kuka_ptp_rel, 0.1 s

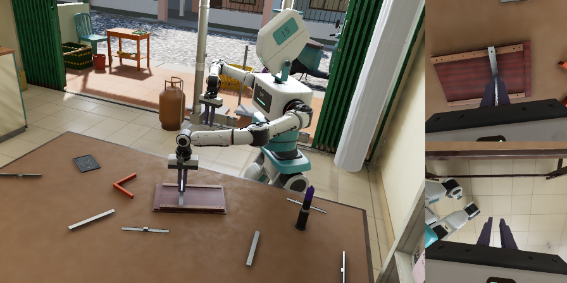R joints 98 57 -94 128 -85 90 26, 350 -215 908, 0 -1 -100, 71 -70 1, 21. L joints 88 30 -101 55 -84 79 102, 604 269 818, 0 -1 -100, 98 -22 0, 7. Torso joints 318. Base. Camera 884 1453 1703, -29 -84 -46, -96 28 9

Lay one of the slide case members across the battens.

R: PTP_REL {A1 0.04, A2 -0.04, A3 0.03, A4 0.06, A5 0.04, A6 0.03, A7 0.10}
L: PTP_REL {A1 -0.77, A2 -1.08, A3 0.06, A4 -2.21, A5 0.04, A6 -0.42, A7 -1.09}
L: GRIP(4.6)
